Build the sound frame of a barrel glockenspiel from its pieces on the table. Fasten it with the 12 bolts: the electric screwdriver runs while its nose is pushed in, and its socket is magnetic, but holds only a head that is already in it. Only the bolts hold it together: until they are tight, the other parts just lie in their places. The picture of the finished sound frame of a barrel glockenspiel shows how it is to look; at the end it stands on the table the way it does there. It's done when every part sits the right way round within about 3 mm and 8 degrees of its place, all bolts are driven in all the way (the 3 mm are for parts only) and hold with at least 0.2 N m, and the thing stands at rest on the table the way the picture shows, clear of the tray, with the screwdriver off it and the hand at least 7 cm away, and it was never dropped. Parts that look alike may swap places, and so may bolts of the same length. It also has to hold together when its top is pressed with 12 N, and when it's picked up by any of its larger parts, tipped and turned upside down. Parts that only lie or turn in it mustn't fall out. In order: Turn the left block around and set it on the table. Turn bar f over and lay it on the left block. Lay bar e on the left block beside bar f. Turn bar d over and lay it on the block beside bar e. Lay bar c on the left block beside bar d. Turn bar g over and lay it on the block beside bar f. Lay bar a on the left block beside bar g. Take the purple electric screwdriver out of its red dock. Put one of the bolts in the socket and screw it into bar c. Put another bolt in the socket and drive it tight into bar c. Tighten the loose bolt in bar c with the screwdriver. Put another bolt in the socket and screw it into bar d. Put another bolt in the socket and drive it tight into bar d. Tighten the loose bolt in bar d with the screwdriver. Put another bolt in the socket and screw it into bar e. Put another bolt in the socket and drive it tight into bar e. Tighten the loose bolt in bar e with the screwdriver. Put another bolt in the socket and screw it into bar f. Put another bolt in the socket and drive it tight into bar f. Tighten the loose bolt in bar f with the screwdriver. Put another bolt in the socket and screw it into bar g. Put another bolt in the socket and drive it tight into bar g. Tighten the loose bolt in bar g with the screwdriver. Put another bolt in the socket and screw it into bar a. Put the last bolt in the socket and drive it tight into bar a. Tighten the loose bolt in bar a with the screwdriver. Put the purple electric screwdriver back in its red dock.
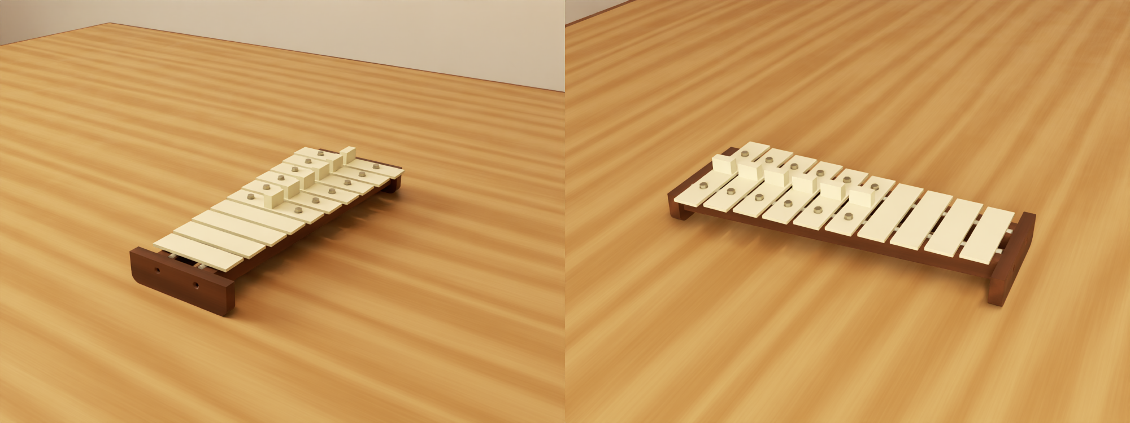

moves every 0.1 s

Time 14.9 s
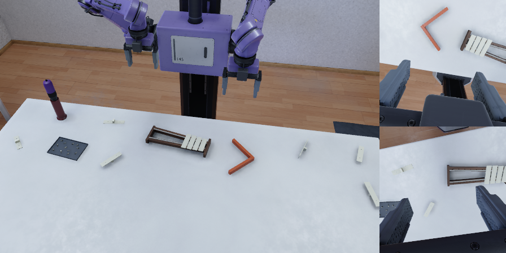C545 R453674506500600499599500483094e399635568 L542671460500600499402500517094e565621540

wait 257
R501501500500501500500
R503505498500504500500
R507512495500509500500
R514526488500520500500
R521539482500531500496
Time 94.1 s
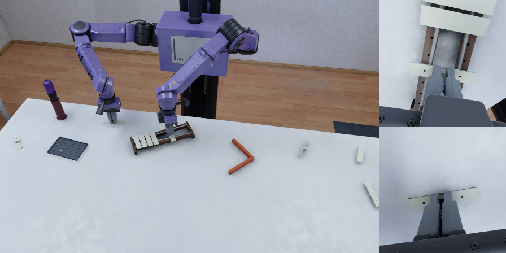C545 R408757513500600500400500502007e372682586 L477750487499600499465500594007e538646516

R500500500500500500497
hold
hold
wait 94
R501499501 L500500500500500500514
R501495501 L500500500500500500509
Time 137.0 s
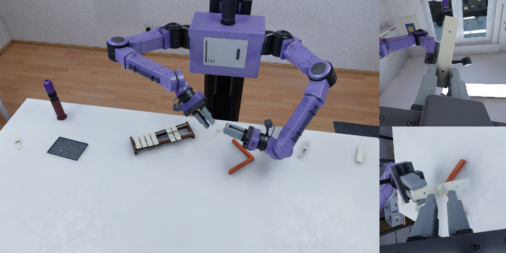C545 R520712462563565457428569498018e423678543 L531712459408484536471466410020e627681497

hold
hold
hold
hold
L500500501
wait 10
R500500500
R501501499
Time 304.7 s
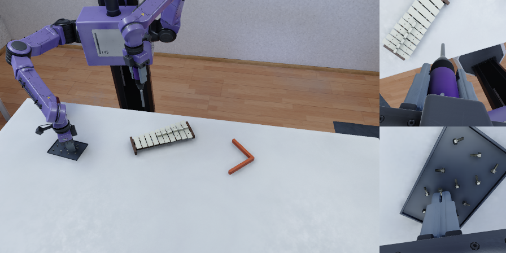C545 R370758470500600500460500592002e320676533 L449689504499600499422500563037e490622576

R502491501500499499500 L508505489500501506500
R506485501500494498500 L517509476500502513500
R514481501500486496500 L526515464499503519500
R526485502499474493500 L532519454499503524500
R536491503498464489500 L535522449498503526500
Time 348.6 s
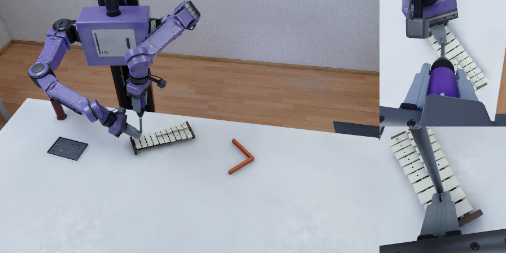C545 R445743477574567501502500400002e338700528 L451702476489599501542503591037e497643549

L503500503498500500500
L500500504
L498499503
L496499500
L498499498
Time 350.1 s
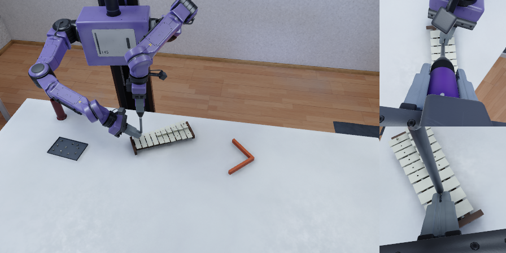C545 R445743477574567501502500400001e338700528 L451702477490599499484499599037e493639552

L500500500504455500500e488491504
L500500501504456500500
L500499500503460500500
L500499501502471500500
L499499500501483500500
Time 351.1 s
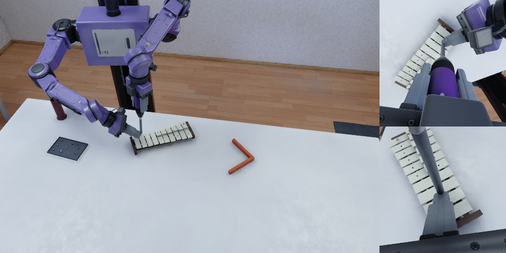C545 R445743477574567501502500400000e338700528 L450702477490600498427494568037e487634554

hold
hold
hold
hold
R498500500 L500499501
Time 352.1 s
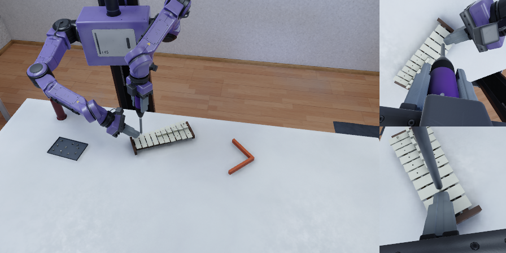C545 R442743477574567501502500400000e336700529 L451702477490599499427493568037e487635554

hold
R501499501
hold
hold
hold
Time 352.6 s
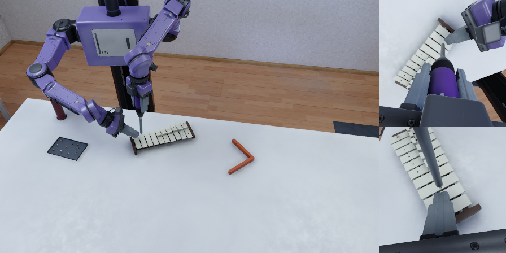C545 R442743477574567501502500400000e336700529 L451702477490599499427494568037e487635554

R500500500
hold
hold
hold
hold
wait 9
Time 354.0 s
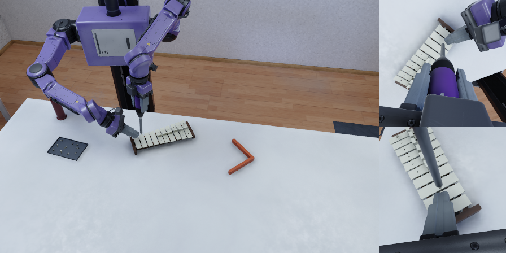C545 R442743477574567501502500400000e336700529 L451702477490599499427494568037e487635554

hold
hold
hold
hold
hold
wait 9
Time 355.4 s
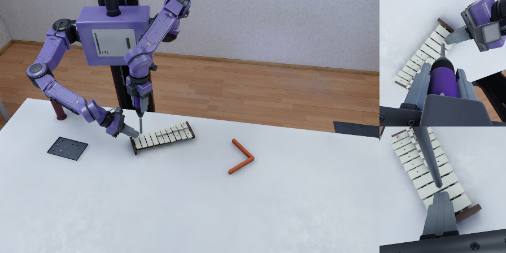C545 R442743477574567501502500400000e336700529 L451702477490599499427494568037e487635554

hold
hold
hold
hold
hold
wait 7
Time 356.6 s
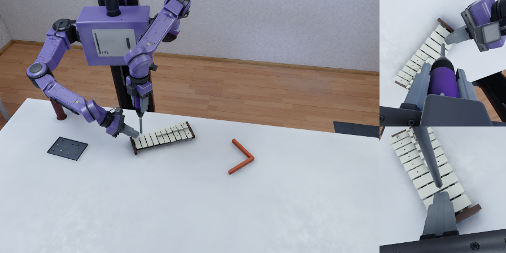C545 R442743477574567501502500400000e336700529 L451702477490599499427494568037e487635554

hold
hold
hold
hold
hold
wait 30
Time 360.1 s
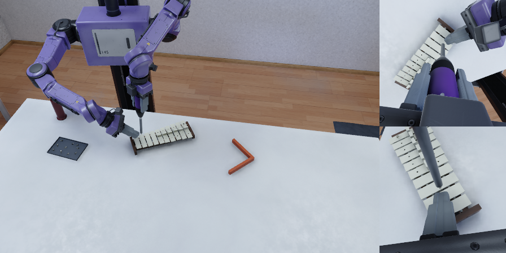C545 R442743477574567501502500400000e336700529 L451702477490599499427494568037e487635554

hold
hold
hold
hold
hold
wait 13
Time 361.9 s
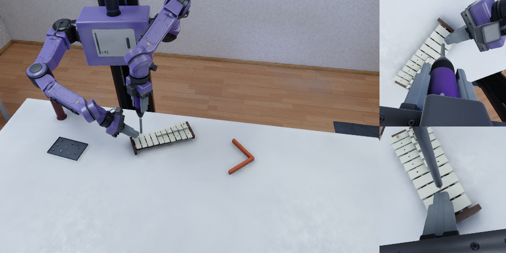C545 R442743477574567501502500400000e336700529 L451702477490599499427494568037e487635554

hold
hold
hold
hold
hold
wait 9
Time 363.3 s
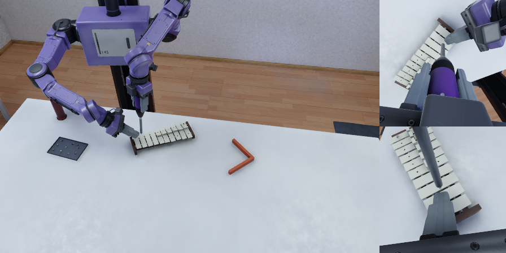C545 R442743477574567501502500400000e336700529 L451702477490599499427494568037e487635554

hold
hold
hold
hold
hold
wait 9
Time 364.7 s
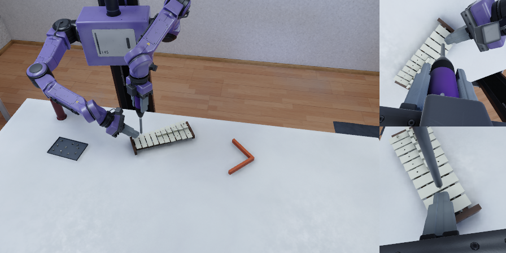C545 R442743477574567501502500400000e336700529 L451702477490599499427494568037e487635554

hold
hold
hold
hold
hold
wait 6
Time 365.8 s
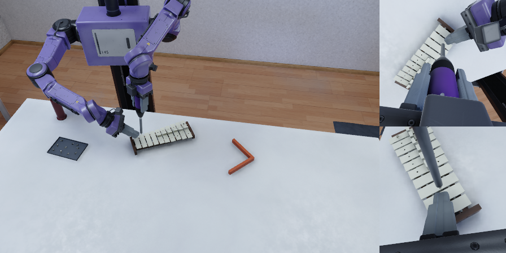C545 R442743477574567501502500400000e336700529 L451702477490599499427494568037e487635554

hold
hold
hold
hold
hold
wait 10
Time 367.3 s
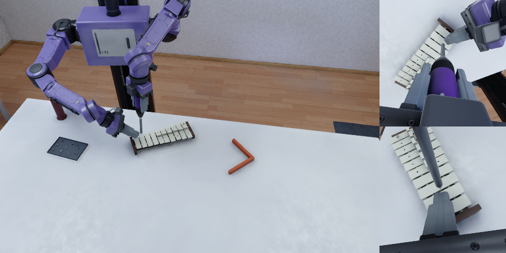C545 R442743477574567501502500400000e336700529 L451702477490599499427494568037e487635554

hold
hold
hold
hold
hold
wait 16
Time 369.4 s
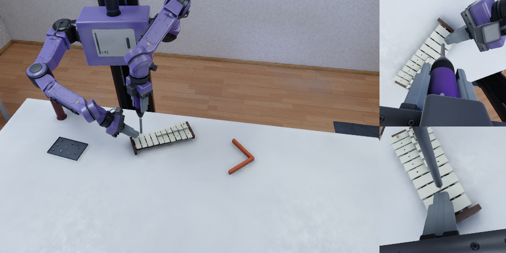C545 R442743477574567501502500400000e336700529 L451702477490599499427494568037e487635554

hold
hold
hold
hold
hold
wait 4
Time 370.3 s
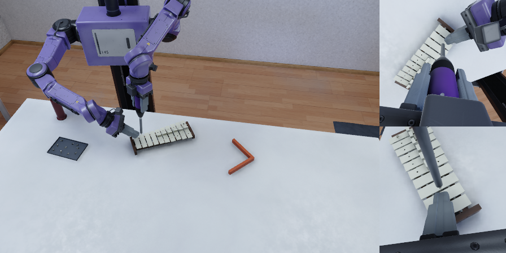C545 R442743477574567501502500400000e336700529 L451702477490599499427494568037e487635554

hold
hold
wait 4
R496500500503502501500 L505499501
R490500499507505503500 L511500502500501499500
R475502497518514509500 L527501504500503498500
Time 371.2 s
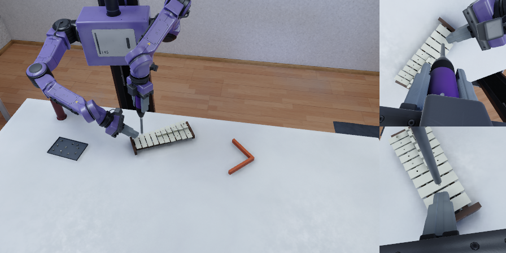C545 R441743477574568502500503400000e336700529 L452703477490600499427494568037e488635554

R458505495530523515514 L544503507500506497500
R443507493538533521509 L559504509499508497500
R434508492542538525500 L568504511500508497500
R430508492542542528500 L571504512500508496500
R428507492540545529500 L571503513500509495500e537507519
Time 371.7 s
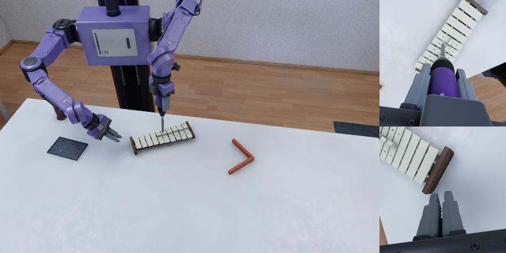C545 R419746474555583511452542423008e332691528 L475704481494600499434497575037e500635560

R427506492536547531500 L563505512500508496500
R428505492533549533500 L554507511500507496500
R428505492530550535500 L538511510
R429504492527550536500 L522513508
R437506493521544533500 L510512506
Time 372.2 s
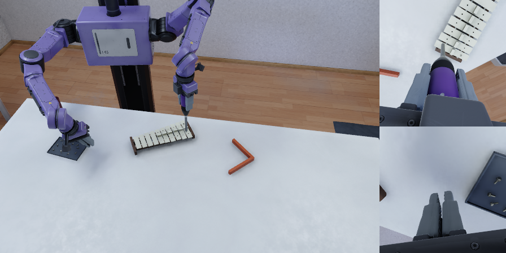C545 R390748470526593526404528496008e334684528 L496709485499600499440500580037e511638566

R450508495515535528500 L504508504
R468512497509523519500
R483514500505512511500 L501501502
R494513501
hold
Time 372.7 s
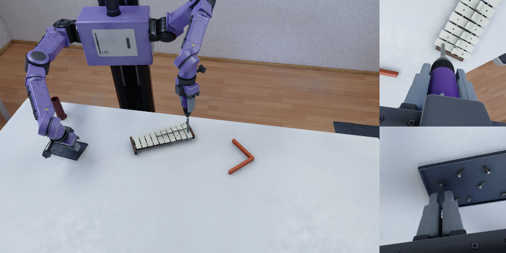C545 R377753469511594533405500531008e339685527 L497711486499600499441500580037e512639567

L500499501
R500501501
hold
hold
hold
hold
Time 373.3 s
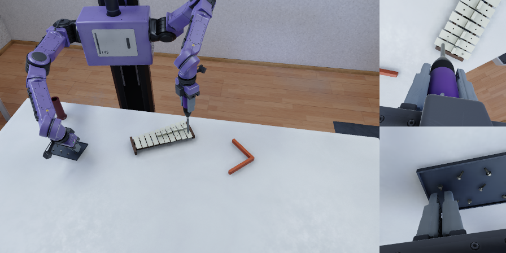C545 R377754469511594533405500531008e339685527 L497711486499600499440500580037e512639567

hold
hold
hold
hold
hold
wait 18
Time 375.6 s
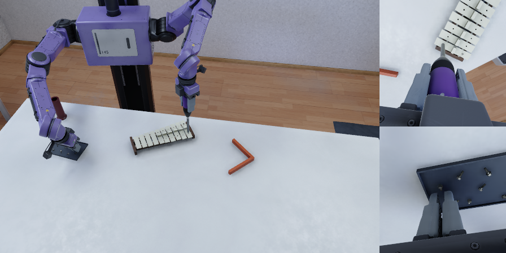C545 R377754469511594533405500531008e339685527 L497711486499600499440500580037e512639567

hold
hold
hold
hold
hold
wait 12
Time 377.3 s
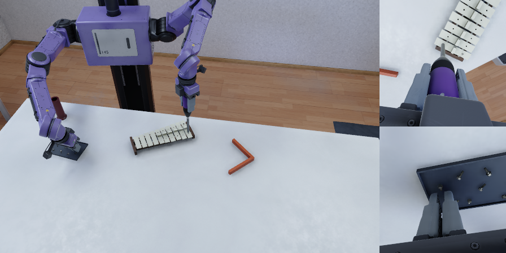C545 R377754469511594533405500531008e339685527 L497711486499600499440500580037e512639567

hold
hold
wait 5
L500499501500501500506
R500500500500501500500
R500501500500502500500 L500499502
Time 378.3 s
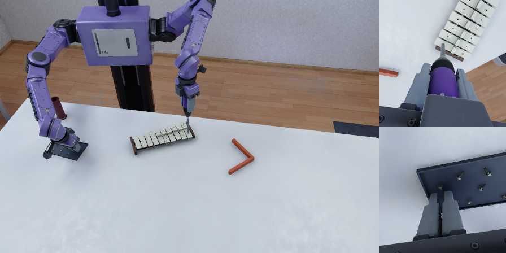C545 R377754469511594533405500531008e339685527 L497711486499600499441500581037e513639567

R500503500500503500500 L501499503
R500505500 L501500503
R500505501 L501500503
R500505501 L500501502
R500505501
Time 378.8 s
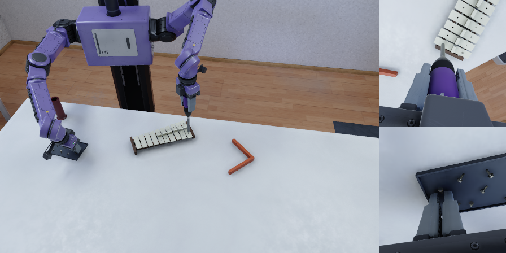C545 R377756469511594533406500533008e339686527 L497712487499600499441500581037e513639568

R500504500 L500501501
hold
R500502500 L502500501
L501500502
R500502500500500500497 L499500503
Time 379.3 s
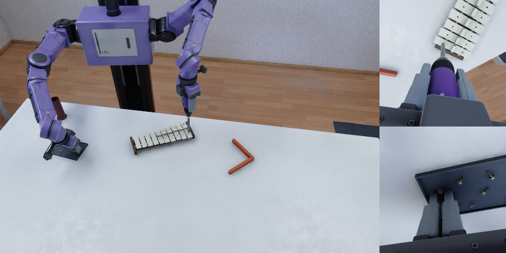C545 R377756469512594533406500533008e339687527 L498712488499600499441500581037e514639568

L496500501
R500502500500500500497 L495500498
L497500496500500501500
L501500495
R500502500500500500506 L503500498
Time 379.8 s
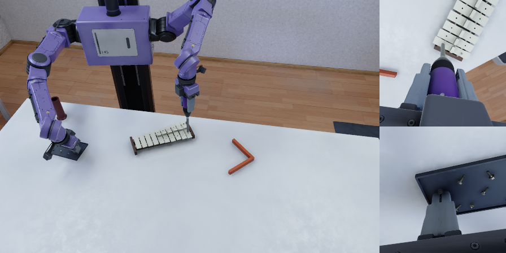C545 R377756469512594532406500534001e339687527 L497712487499600499441500581037e513639567

L504500501
L502499502
L499498503
L497499501
L497499500
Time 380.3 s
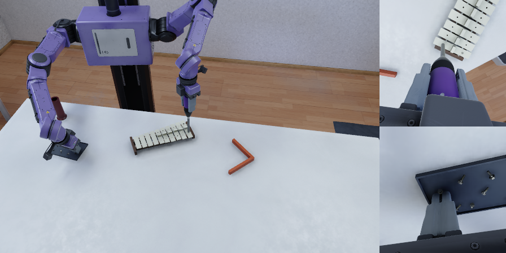C545 R377756469512594532406500534002e339687527 L498713488498600498441500581037e514639568

L499499499
L500500499
hold
hold
hold
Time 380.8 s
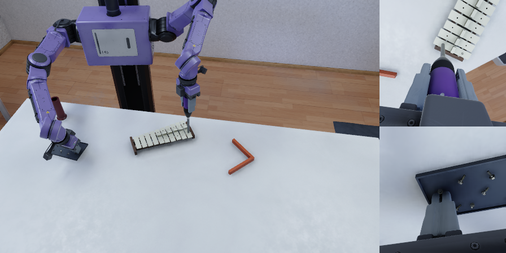C545 R377756469512594532406500534002e339687527 L497713487498600498441500581037e514639568

hold
hold
hold
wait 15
R500501501500500500492 L499499500500500500492
R500497500
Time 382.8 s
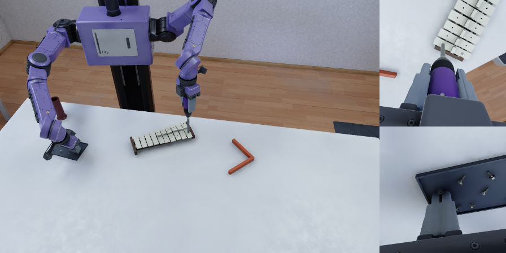C545 R377756469512594532406500534002e339687527 L497713487498600498441500581037e514639568

R502492501500499499500
R508485501498495496500 L500499500
R519481503496489492500 L500500500
R537483505492479484500
R554487507488469477500 L500501500
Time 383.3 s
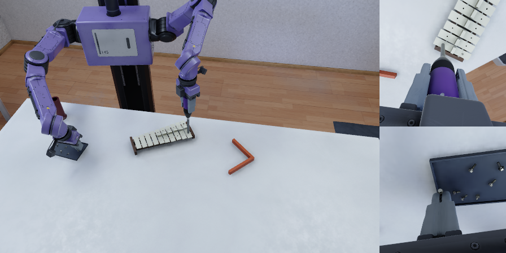C545 R382751470516594530403509523002e338684527 L497713487498600499441500581037e514639568

R567490508483463472500 L501501500
R573491509479460471500 L502501500
R574491510477459470500 L502500502
R574491512474459471500 L501500504
R574491512472460472500 L498500503
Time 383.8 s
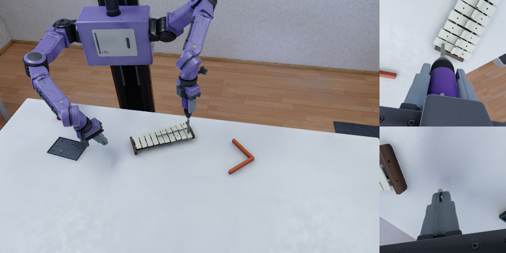C545 R411748474538590520418543462002e337687527 L498714487498600498441500581037e514639568

R575491513469461473500 L496500502
R576491512467462475500 L496500499
R577491512465463476500 L498500497
R575491512463464477500 L502500497
R571491512463467479500 L504500498
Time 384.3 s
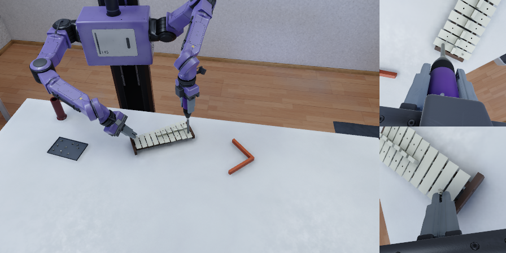C545 R442744479561579508470532410002e343694527 L497714487499600499441500581037e513639567

R562495510466472482500 L503500502
R550500508472479486500 L501500504e505502504
R531507504482487491500 L498500503
R516513502491494495500 L496500501
R505513500 L497500498
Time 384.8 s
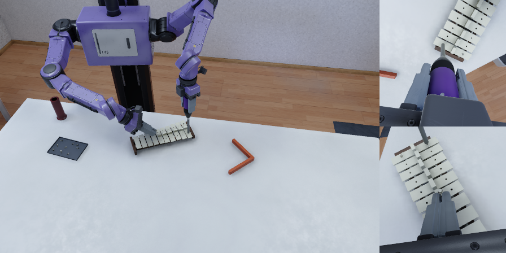C545 R461745482574568501501500400002e351701528 L497714488498600498441501581037e514639568

R501511500 L498500497
R500508500 L501500498
R501508500 L502500500
R501507500
R500505500 L500500501
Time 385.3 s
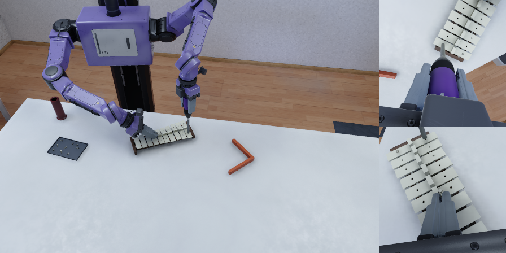C545 R461749482574567501502500400002e352704528 L497714487498600499441500581037e514640567

R499504500
hold
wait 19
L500501500500500500490
L500503499
L500505499
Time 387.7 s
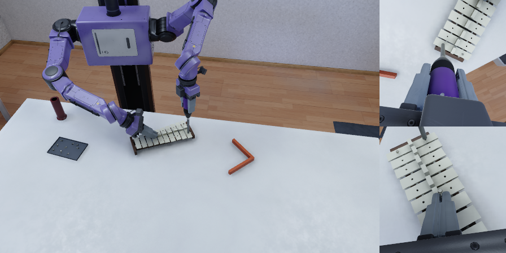C545 R461749482575566501502499400002e352704528 L497714487498600498441501581037e514640568

L500507499
L500507499
L500507500
hold
hold
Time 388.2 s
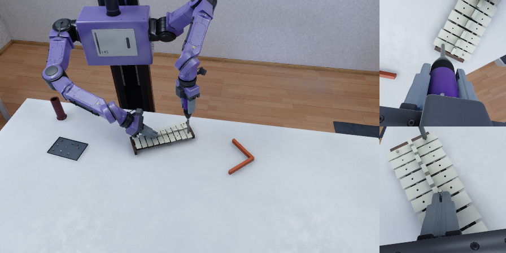C545 R461749482575566501502499400002e352704528 L497715487499600498441501581037e514640567

L500505499
L500506499
hold
hold
hold
